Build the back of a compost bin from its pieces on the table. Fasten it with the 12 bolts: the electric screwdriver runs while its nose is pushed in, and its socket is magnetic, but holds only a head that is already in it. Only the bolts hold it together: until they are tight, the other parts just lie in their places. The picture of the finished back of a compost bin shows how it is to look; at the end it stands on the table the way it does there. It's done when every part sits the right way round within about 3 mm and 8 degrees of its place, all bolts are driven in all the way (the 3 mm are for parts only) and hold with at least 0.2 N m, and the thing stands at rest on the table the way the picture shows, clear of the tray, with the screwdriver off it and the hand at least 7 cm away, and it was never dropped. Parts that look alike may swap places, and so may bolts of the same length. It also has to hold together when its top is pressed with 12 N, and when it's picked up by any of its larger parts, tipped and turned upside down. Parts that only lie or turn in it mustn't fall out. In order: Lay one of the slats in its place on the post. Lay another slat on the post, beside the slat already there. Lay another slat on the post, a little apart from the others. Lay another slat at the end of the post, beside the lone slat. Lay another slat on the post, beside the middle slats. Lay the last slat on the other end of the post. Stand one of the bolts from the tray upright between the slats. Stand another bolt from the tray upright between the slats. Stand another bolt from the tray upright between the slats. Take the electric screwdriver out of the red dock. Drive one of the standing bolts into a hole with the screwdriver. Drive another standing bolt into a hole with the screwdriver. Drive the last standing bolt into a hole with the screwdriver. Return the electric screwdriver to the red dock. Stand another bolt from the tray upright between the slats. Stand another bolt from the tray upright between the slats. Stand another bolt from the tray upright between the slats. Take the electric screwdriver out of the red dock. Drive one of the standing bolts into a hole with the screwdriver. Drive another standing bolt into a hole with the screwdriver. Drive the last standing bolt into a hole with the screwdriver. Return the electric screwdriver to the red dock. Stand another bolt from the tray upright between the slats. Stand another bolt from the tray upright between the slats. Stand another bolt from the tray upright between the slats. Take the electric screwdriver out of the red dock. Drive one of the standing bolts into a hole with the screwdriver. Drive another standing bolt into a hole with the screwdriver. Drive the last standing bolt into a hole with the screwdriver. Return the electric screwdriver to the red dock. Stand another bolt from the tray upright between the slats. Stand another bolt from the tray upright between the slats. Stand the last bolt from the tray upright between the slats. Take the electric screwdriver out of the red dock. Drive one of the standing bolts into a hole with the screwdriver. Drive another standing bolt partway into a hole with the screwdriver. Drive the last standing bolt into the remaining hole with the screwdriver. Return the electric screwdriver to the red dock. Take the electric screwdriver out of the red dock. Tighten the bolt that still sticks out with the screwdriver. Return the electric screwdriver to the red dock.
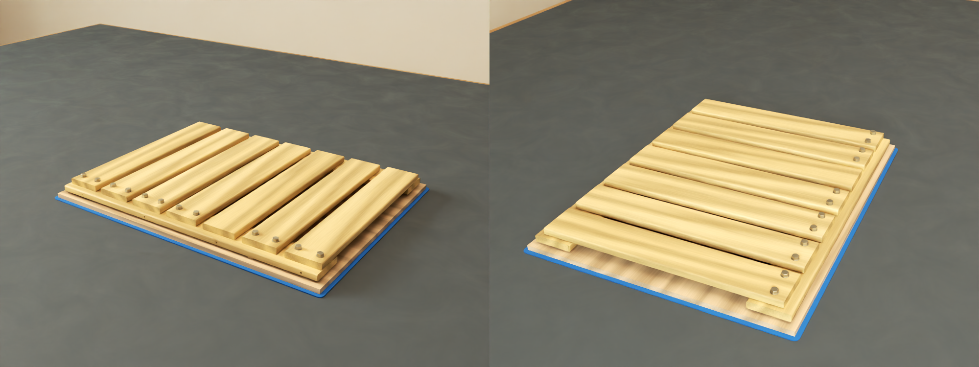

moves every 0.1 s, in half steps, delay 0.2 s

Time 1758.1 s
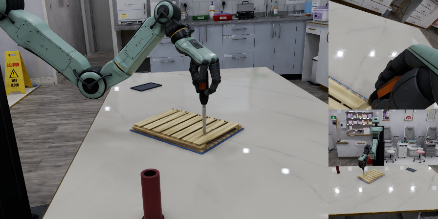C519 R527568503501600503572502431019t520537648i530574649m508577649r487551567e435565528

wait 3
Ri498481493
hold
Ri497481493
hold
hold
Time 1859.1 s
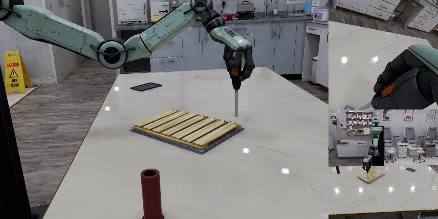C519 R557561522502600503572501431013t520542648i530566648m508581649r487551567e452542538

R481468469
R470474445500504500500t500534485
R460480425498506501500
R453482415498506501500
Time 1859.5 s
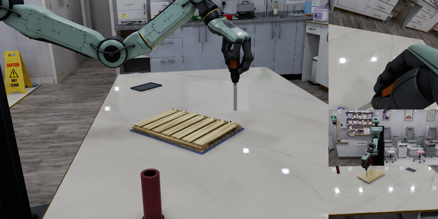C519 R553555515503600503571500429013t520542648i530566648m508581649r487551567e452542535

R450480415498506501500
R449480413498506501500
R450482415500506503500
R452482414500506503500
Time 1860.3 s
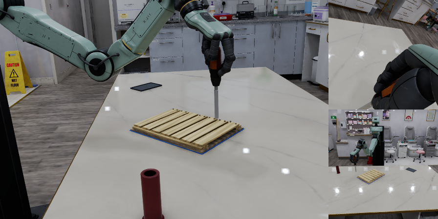C519 R531547477502600502563500423013t520542648i530566648m508581649r487551567e445548514

R448486419500506503500
R450482418500506500500
R454480417500506500500
R453480415498506501500
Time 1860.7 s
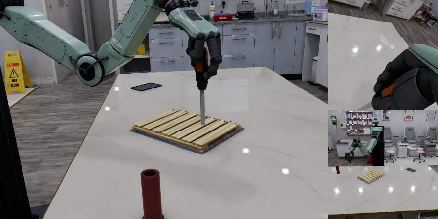C519 R520545458502600501560500420013t520542648i530566648m508581649r487551567e441549503

R451482416498506501500
R450484418498508501500
R450484415498508501500
R451484416498506501500
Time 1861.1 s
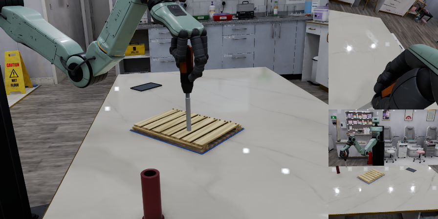C519 R509541439501600501556500417013t520542648i530566648m508581649r487551567e437546492

R451486416498506501500
R454492417
R457494420497504500500
R457498424
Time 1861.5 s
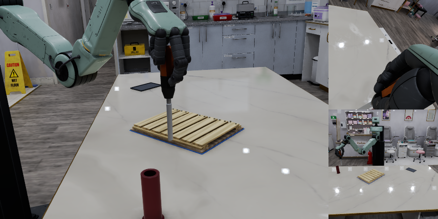C519 R498539420501600500552500415013t520542648i530566648m508581649r487551567e431543481

R465502434
R474502449
R482500466
R492498486
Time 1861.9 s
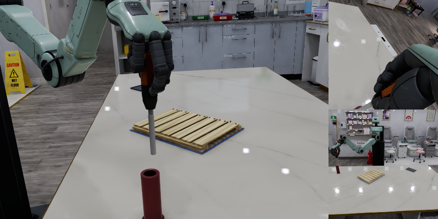C519 R490539405500600500551500414013t520542648i530566648m508581649r487551567e426541474

R496498498
hold
hold
hold
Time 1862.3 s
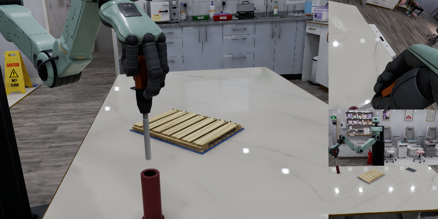C519 R489539403501600499551499414013t520542648i530566648m508581649r487551567e425541473

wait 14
R500500500
R502516499
R502532499
R502540499
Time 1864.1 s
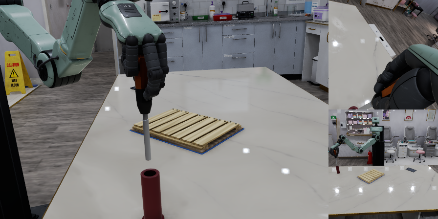C519 R489541403501600499551499414013t520542648i530566648m508581649r487551567e424541473

R502542499
R500542497500500500500
R499544498
R500544500
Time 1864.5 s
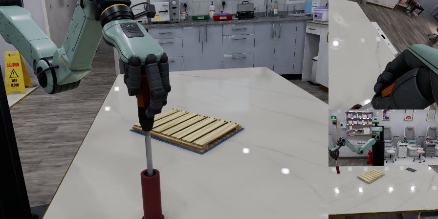C519 R490551403500600500551499414013t520542648i530566648m508581649r487551567e422547475

R500544503
R500542503
R497540502
R498534501
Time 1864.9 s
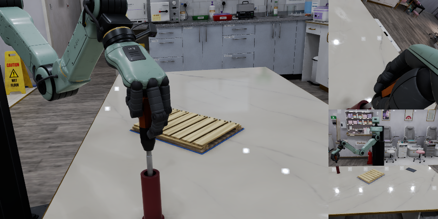C519 R490561403500600500551499414013t520542648i530566648m508581649r487551567e420552478

R498528501
R500516500
hold
hold
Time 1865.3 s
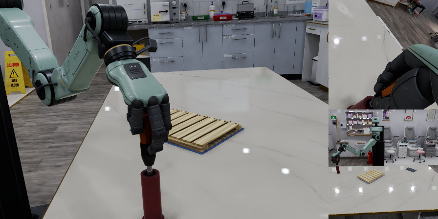C519 R489568403501600500551499414013t520542648i530566648m508581649r487551567e418556479

hold
R500498500
R499500498
hold
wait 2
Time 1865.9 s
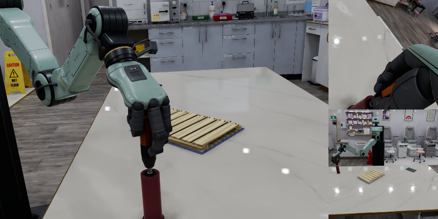C519 R489568403501600500551499414013t520542648i530566648m508581649r487551567e418556479

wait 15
R500500503
R500508503
R502514503
R502512503
R501508502
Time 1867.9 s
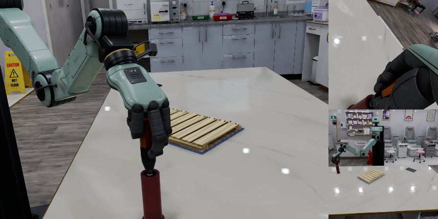C519 R489570403501600500551499414013t520542648i530566648m508581649r487551567e418557480

R498508501
R498510501
R500508500
R498508501
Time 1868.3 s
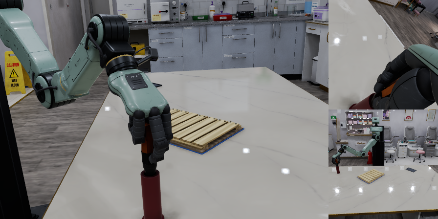C519 R490573403501600499551499414013t520542648i530566648m508581649r487551567e417558481

R500504503
hold
R500500503503498500500
hold
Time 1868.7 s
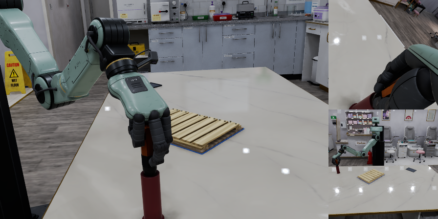C519 R490573403501600499551499414013t519542648i530566648m508581649r487551567e417558481

hold
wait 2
R500502503t500524491i500499500m499478490
Rt500507498m500493498
Rt500499500i500501500m500500501
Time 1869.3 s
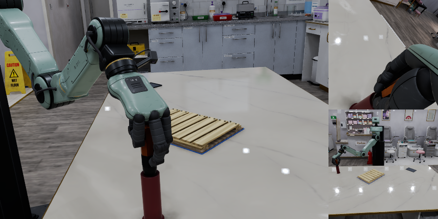C519 R489573403501600500552500414013t519542648i530566648m508581649r487551567e417558481

Rm501500500
Rt500499500i500502500m500500499
hold
Rt500497500i500504500m500502499
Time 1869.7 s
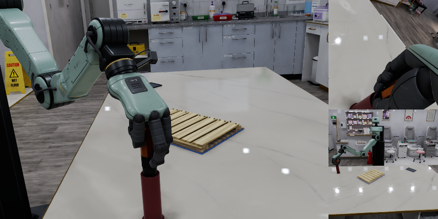C519 R489574403501600500552500415017t519540648i530567648m508584650r487551567e417558481

Rt500491500i500513501m500506500r500499504
Rt500487500i501520501m500511500r500498506
Rt500486500i500520501m500512500r500499506
Rt500488500i500514500m500511500r500499507
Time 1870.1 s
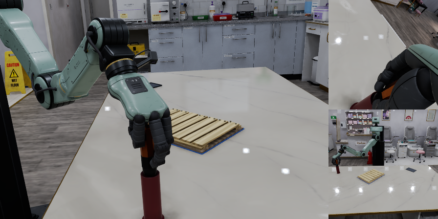C519 R489574403501600500552500415029t519534648i530576649m508588649r487550569e417558481

Rt500491500i500507500r500499507
Rm500502501
Ri500501501m500499501
Rm500498500
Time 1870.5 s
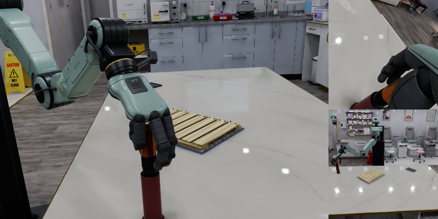C519 R489574403501600500552500415058t519520648i531593649m508601649r487549578e417558481

Rm500497500
Rm500497500
Rm500497500
Rm500497500
Rm500497500
hold
R500492500
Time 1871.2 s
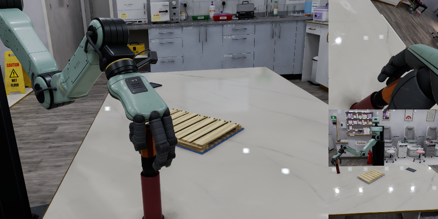C519 R489574403501600500552500415057t519518648i531594650m508594650r487548579e417558481

R500478500
R498460501
R500446503
R501438502
R502436499
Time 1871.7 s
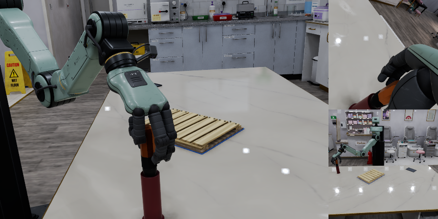C519 R489568403501600500552500415056t519518648i531594650m508594650r487548579e419555479

R502436499
R500436500
R498444501
R500458500
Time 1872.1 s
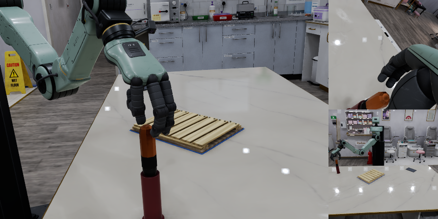C519 R490553403501600500552500415056t519518648i531594650m508594650r487548579e422547475

R500474500
R500488500
hold
hold
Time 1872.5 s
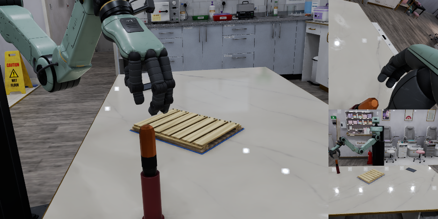C519 R489545404501600500552500415056t519518648i531594650m508594650r487548579e424543474

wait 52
R499498498
R493496488502500499500
R491494482503500500500
R493496488
hold
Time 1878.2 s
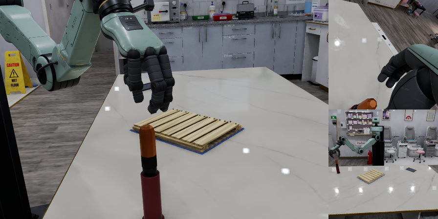C519 R488545402501600501552501414056t519518648i531594650m508594650r487548579e423542472

hold
hold
hold
hold
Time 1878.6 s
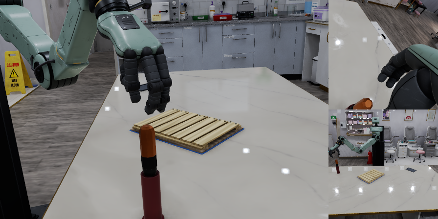C519 R488544401500600502552501415056t519518648i531594650m508594650r487548579e423542472

hold
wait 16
R500512503499500498500
R499530506496500498500
R499540506494500499500
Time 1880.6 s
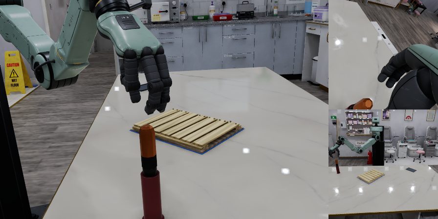C519 R488544401501600501552501415056t519518648i531594650m508594650r487548579e422543472

R501542504494500499500
R501542502
R500538500498500501500
R499536498
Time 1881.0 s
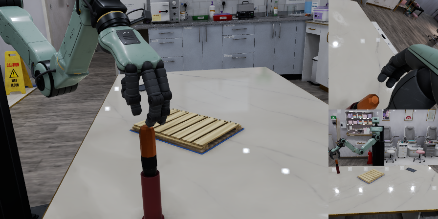C519 R488554402501600498552498415056t519518648i531594650m508594650r487548579e420550476

R497536500
R497536500499502498500
R497536500
R499536498
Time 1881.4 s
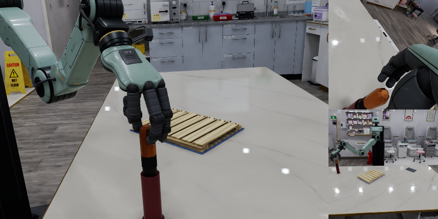C519 R488562401501600497552497414056t519518648i531594650m508594650r487548579e418555478

R500536497
R502534499
R501528502
R501518502
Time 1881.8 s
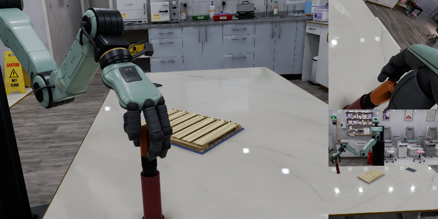C519 R488570401501600497551497414056t519518648i531594650m508594650r487548579e416558480

R501508502
hold
R500502500
hold
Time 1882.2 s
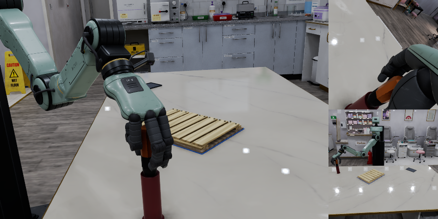C519 R488573401501600497551497414056t519518648i531594650m508594650r487548579e416559481

hold
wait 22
Rt501503501i500496500m500497500
Rt501504501i500494500m500495500
Rt500505500
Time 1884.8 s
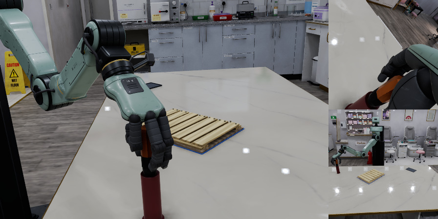C519 R488574401501600497551497414055t519519648i531593650m508593650r487548579e416559481

Rt500505500i500494500m500495500
Rt500505500i500494500m500495500
Rt500504500i500494500m500495500
Rt500504500i500494500m500495500
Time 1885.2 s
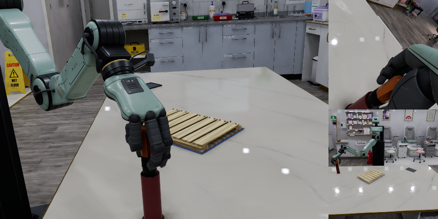C519 R488574401501600497551497414042t520525649i531585650m508587650r487548579e416559481

Rt500505500i500494500m500495500
Rt500505500i500494500m500495500
Rt500505500i500494500m501495500
Rt500505500i500494500m501495500
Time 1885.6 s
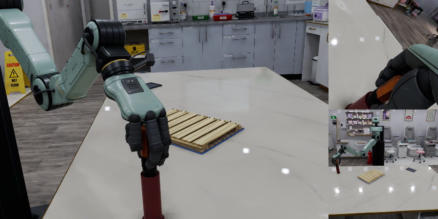C519 R488574401501600497551497414030t520530649i531578650m508580650r487548579e416559481

R500500500t500505500i500498500m500495500
Rt500505500m500500499
Rt501514496i499491497m499494497r500500499
Rt502528490i498483494m499486494r500500497
Rt504540482i496476491m499479491r500500496
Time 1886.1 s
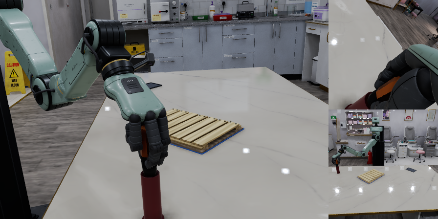C519 R488574401501600497551497414023t520535649i531575651m508578650r487548579e416559481

hold
Rr500500497
Ri496477491m498479491r500500497
Rr500500497
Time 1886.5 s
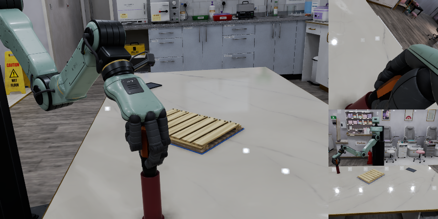C519 R488574401501600497551497414020t520537648i531574650m509577650r487548575e416559481

Rr500501497
Rr500501497
Rm501480491r500501497
Rr500501497
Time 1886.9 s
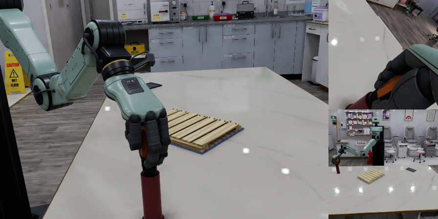C519 R488574401502600497551497414019t520537648i531574650m506576650r487549571e416559481

hold
Rr500502498
hold
hold
hold
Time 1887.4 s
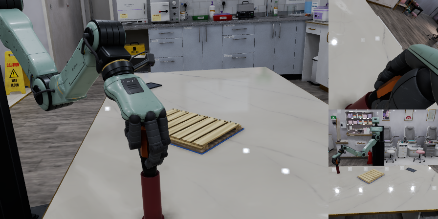C519 R488574401502600497551497414020t520536648i531573650m509576650r487552567e416559481

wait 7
R500496500
R501478502
R501456502
R501438502
R498432501
